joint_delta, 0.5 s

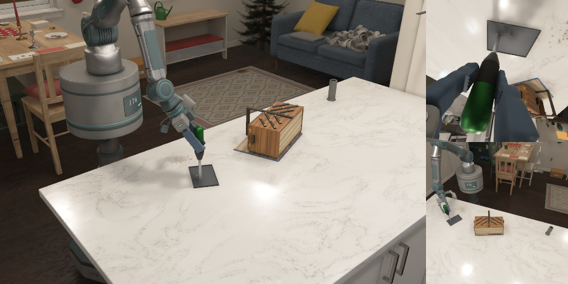R joints 35 50 107 83 27 -136, 577 -248 915, 49 21 -85, -39 92 0, 36. Torso joints 305. Base. Camera 1124 -1556 1674, -31 83 -47, 94 35 -1

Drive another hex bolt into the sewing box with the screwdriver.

R515548370191653543464 B500500500
